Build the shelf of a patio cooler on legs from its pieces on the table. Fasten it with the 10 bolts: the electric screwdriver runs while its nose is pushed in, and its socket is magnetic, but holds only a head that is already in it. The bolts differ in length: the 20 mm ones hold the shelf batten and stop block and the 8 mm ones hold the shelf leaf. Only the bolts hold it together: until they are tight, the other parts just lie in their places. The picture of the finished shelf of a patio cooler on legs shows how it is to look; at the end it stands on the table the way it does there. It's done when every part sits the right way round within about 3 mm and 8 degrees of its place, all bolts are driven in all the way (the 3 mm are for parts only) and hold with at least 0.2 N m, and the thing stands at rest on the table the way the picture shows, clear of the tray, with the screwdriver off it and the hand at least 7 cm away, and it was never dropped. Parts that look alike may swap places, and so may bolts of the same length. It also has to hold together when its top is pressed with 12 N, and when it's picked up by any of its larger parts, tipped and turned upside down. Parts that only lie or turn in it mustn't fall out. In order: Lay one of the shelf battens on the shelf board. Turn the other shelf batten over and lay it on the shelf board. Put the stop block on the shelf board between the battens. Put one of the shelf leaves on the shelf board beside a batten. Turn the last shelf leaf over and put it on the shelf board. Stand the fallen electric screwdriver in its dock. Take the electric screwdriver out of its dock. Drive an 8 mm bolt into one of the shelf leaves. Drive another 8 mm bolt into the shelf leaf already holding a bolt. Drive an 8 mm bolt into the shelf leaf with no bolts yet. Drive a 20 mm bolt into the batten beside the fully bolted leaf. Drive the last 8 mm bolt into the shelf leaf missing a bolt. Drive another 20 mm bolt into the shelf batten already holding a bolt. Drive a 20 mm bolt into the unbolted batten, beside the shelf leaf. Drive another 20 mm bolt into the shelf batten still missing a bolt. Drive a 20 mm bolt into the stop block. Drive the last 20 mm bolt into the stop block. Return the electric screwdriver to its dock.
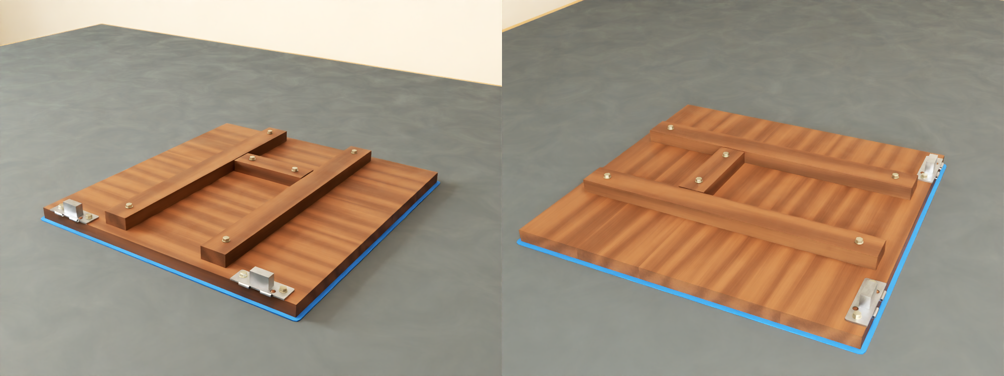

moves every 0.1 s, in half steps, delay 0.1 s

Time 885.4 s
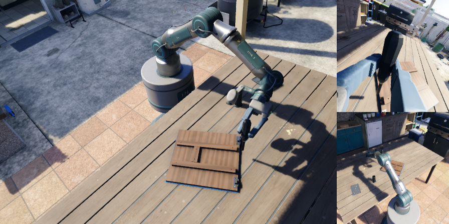C546 R543703405440537429422493562029e523637512

R545502596508492497500
R544500597508490497500
R542500598509490497500
R541500596509490497500
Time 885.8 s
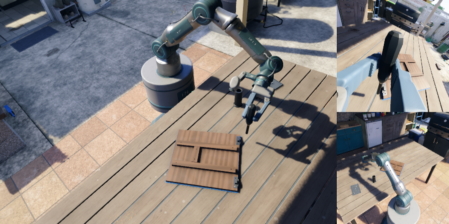C546 R552704425446541427417492556029e524628523

R544500597509490495500
R546500598509490495500
R547502600509490495500
R548502598509490495500
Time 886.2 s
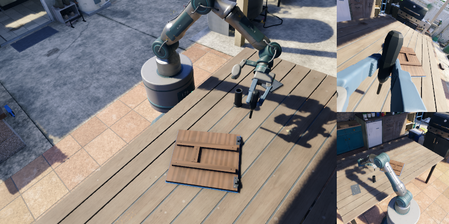C546 R561704445453547425413491549029e524621535

R545502595509490495500
R540502594509490495500
R539502595509490495500
R541502596508490493500
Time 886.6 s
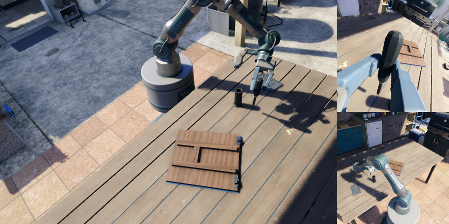C546 R570705465461553425409491541029e524617545

R544502597508492493500
R544502599508490493500
R546502598508490493500
R545502596508490493500
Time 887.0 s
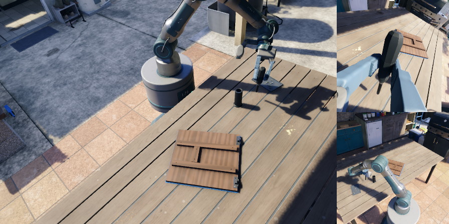C546 R579706486469558425406493534029e524614555

R545504596508490491500
R544504597508490491500
R542504600509490490500
R542510591508492493500
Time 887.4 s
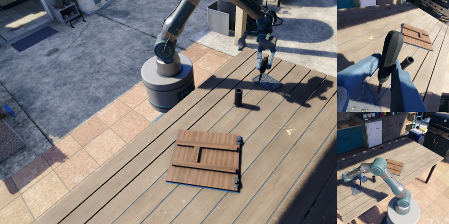C546 R588707506477563426404497527029e524613564

R537524578506494494500
R527534554
R515534531503498497500
R505524513
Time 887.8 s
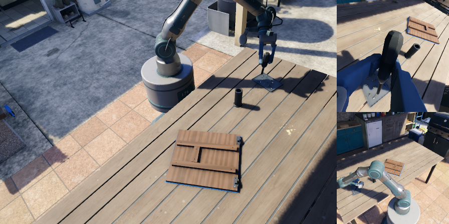C546 R595713520482566427403499523029e528615570

hold
R499498503
hold
hold
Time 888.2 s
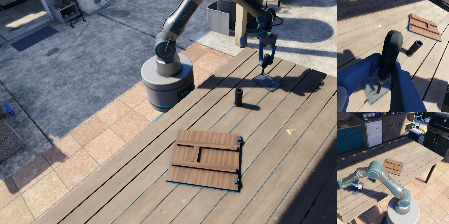C546 R595716521483567428403500523029e529616571

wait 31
R498496501
R503498501
R505500503
R507502502
R507502502
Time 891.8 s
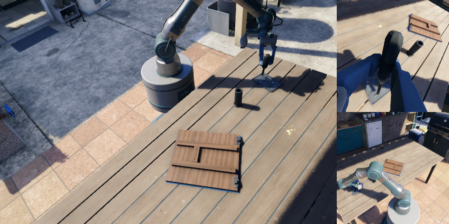C546 R596716521483567428403499523029e530617571

R509500501
R508500504
R507502502
R504506501
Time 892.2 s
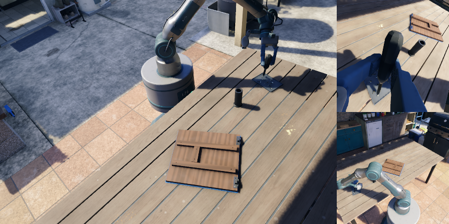C546 R598717522483567428403499523029e532618571

R502506499
R498506501
R496504501
R496504501
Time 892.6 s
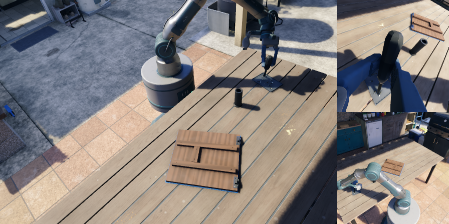C546 R599719522483567428403500523029e533620571

R498502501
R498502501
R496496499
hold
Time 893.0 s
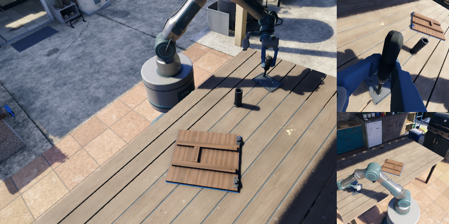C546 R599720522483568428403500523029e534620571

hold
R498496501
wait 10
R501494497
R504494494
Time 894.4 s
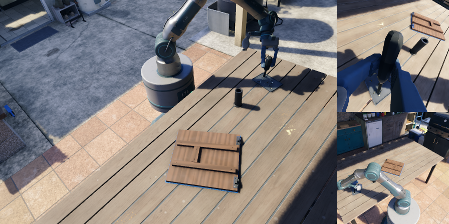C546 R599720522483567428403500523029e534620571

R504494494
R501494496
hold
R497490499
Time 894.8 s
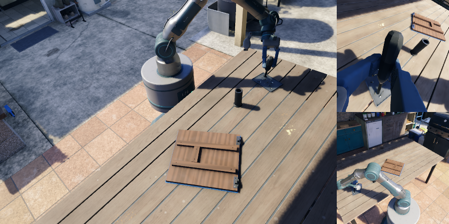C546 R600720521483567428403499523029e534620570

R495482497502500499500
R496478493506500498500
R495490480511500496500
R497506465517500494500
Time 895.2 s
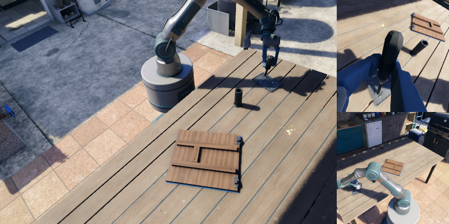C546 R600717520483569429403499523029e533619570

R497518454525500494500
R496520451529500492500
R495520455527500493500
R495516461523500492500
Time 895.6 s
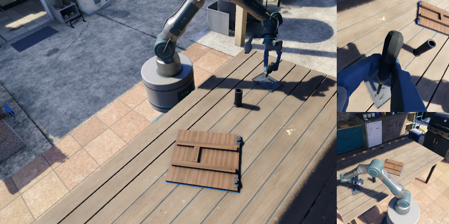C546 R600721511486580442403499523029e530617562

R497512472517500494500
R495506480511500496500
hold
R497496499
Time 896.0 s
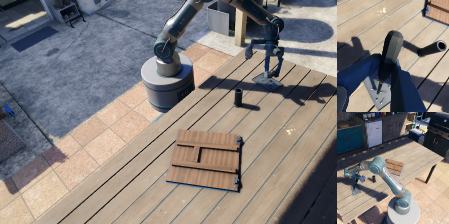C546 R599725505488587453403500523029e529617556

hold
hold
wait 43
R496500499504500499500
R492504501508504497500
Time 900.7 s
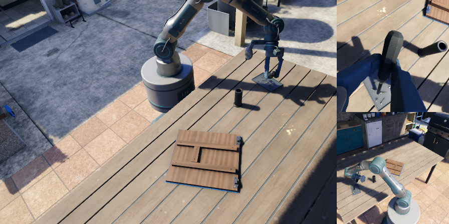C546 R599725505489588453403500523029e529617556

R485510501513508495500
R480516503517512494500
R478522503521512493500
R478524503523514492500
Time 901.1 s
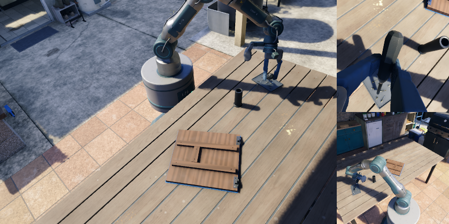C546 R597728505489591461404500528029e528617554

R480520503521514493500
R482516502516512492500
R487512505511508494500
R492512507507504496500
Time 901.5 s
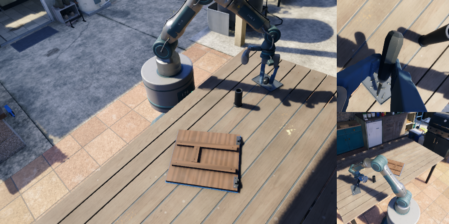C546 R594733505490596476407500537029e526617550

R496508508
R497502503502500499500
hold
hold
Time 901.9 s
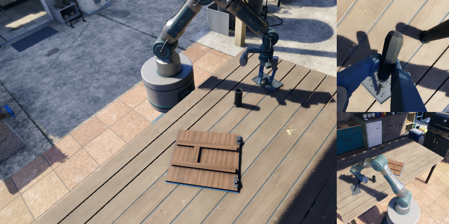C546 R593736506491597479408500539029e526617549

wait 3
R498496501
R499498503
R499500503
R499502503
R498502501
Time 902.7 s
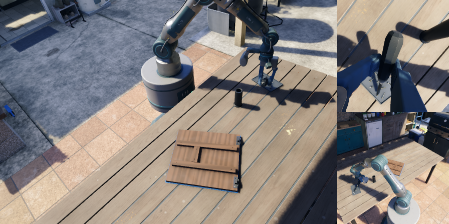C546 R593736507491597479408500539029e526617549

R496502499
R496494499
hold
hold
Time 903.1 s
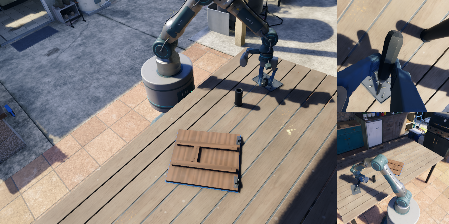C546 R593737507492598480408500539029e526617548

hold
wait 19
R499496503
R502496506
R503496509
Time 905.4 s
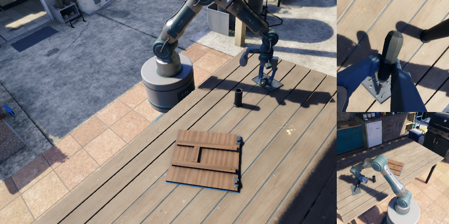C546 R593736507491597479408500539029e526617549

R505496513
R503496514
R505496515
R506496511500494500500
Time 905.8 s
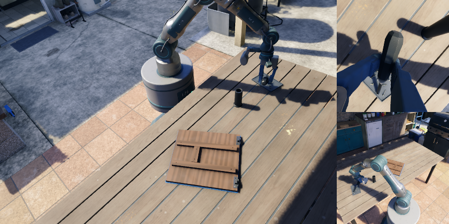C546 R594736510492597479408500539029e527617550

R508496506500488500500
R509496501500486500500
R510496499499486498500
R505496503499490498500
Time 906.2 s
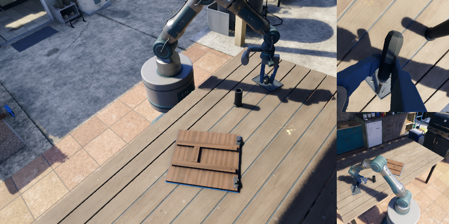C546 R596736511493598479405500531029e528618551

R496496508
R491494511498498501500
R489494510
R489496512
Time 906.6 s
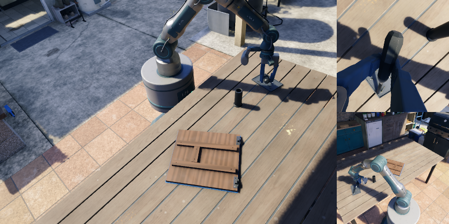C546 R596736512494597478404500527029e527617551

R489496512
R491496511
R494496508
R497498505
